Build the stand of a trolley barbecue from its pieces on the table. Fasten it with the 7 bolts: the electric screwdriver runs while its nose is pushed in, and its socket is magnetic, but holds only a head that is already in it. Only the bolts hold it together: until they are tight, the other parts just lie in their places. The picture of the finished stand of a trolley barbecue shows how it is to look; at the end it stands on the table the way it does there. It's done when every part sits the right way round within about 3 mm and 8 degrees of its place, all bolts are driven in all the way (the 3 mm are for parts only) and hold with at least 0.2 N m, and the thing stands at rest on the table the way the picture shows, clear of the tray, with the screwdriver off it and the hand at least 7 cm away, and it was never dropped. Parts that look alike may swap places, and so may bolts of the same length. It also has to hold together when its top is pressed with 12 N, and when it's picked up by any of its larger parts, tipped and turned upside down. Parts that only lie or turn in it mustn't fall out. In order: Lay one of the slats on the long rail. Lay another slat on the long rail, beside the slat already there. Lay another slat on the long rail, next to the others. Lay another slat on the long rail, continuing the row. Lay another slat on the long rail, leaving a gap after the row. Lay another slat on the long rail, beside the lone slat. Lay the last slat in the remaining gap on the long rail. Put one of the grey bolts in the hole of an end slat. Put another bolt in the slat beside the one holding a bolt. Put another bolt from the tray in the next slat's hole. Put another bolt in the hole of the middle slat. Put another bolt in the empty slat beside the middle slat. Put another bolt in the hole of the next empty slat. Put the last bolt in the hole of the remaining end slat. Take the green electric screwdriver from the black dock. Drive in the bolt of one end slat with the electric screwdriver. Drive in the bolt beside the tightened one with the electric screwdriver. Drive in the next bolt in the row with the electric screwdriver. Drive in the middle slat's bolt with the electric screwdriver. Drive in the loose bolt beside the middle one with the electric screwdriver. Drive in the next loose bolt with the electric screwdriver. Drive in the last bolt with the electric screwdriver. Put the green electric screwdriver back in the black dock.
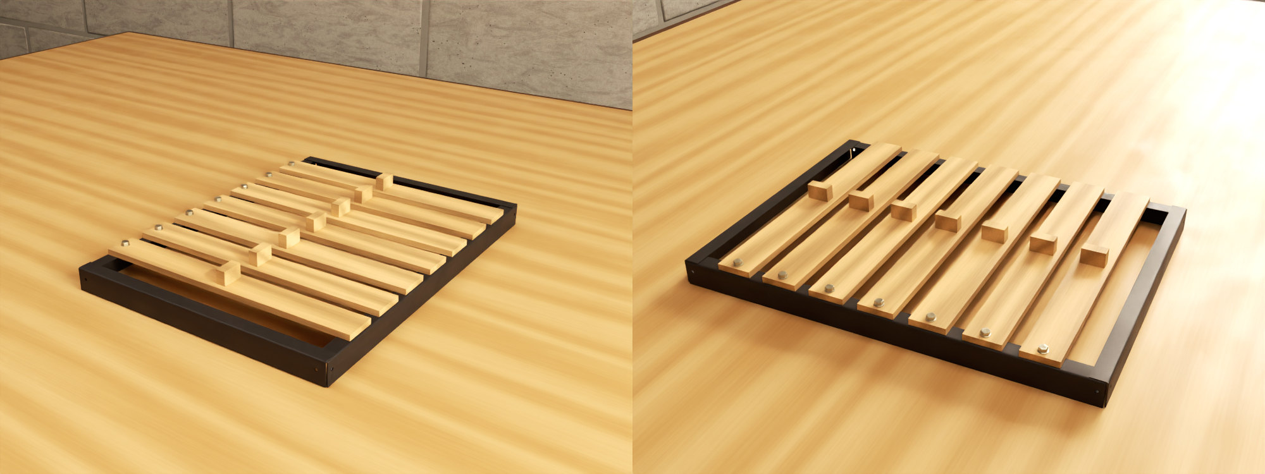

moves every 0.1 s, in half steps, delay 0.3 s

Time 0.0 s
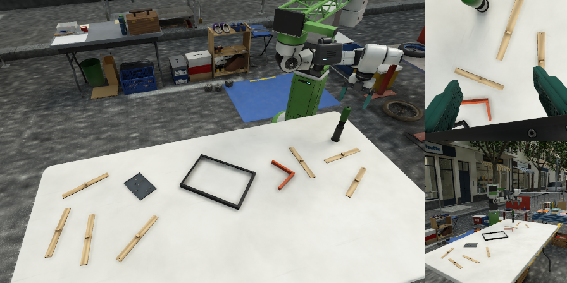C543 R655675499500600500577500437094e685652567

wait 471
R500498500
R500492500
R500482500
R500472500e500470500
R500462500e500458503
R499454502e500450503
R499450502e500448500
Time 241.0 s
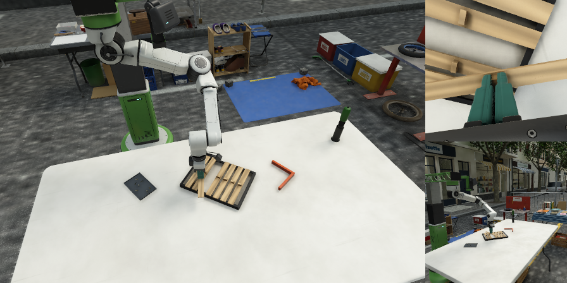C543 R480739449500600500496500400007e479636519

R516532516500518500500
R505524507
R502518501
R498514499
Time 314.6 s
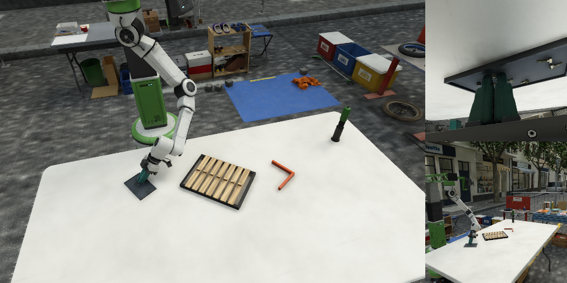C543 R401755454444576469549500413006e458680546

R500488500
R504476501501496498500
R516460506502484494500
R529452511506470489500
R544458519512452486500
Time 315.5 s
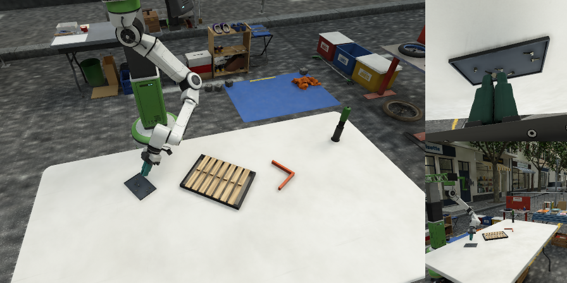C543 R408744457460583460570500429006e465675551

R563500534525430492500
R562500536528432495500
R560500534528432497500
R559502536527432502500
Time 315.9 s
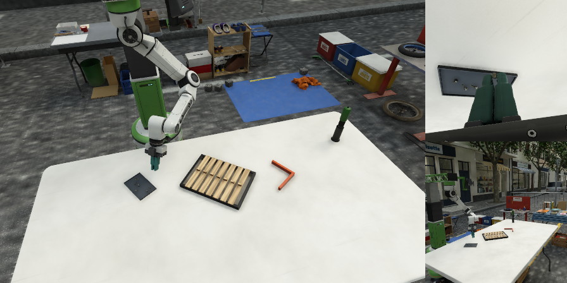C543 R422743463488591461596500471006e461677561

R557502537527432505500e466524500
R553502539525432508500
R549500541525432510500
R549498538523434514500
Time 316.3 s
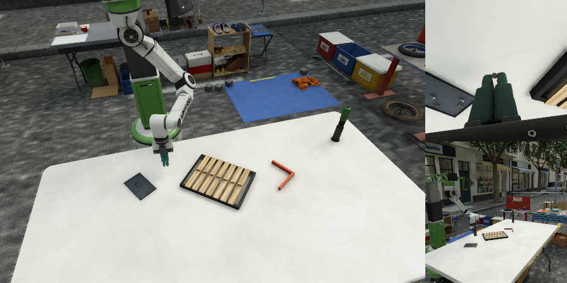C543 R435743471504597478598501521006e455682564

R547498537520434517500
R547498534519432518500
R546498533517432520500
R546498533513434521500
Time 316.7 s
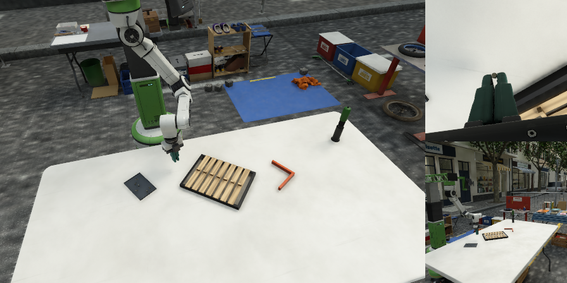C543 R446742478502600496576501565006e449686564

R546498533509434523500
R544498531506434524500
R544498529504434524500
R545498527501434524500
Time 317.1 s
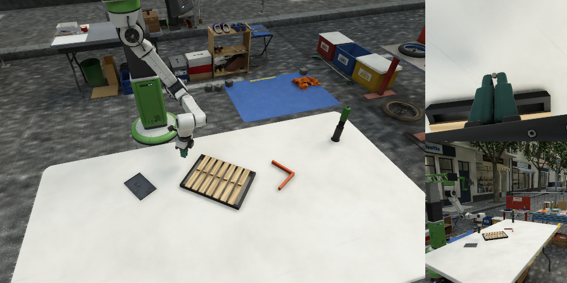C543 R456742486486599505535500594006e444689563

R545498524498432524500e485506508
R549498522494432523500
R551498519491434524500
R554496519488434521500
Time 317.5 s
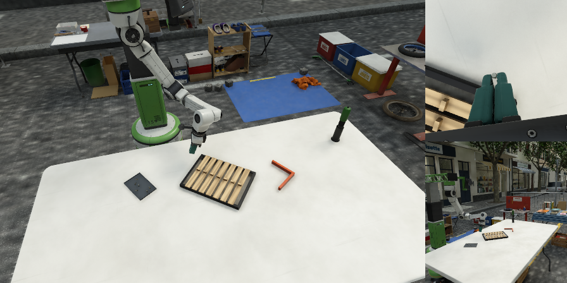C543 R465742492467594495486500599006e440691564

R553496518486434520500
R554498516483434517500
R551504514483436514500e469512506
R542516509485448511500
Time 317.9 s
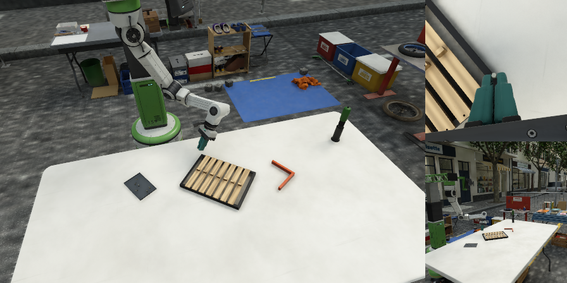C543 R477741496460587470440500580006e436693565

R529526503489464507500
R514528496493480502500
R502522494
R499518494
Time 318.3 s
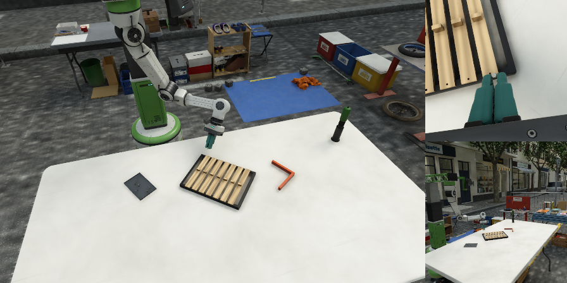C543 R486743498469578445413499549006e430695566

R499514494
R500508497500500500500
hold
hold
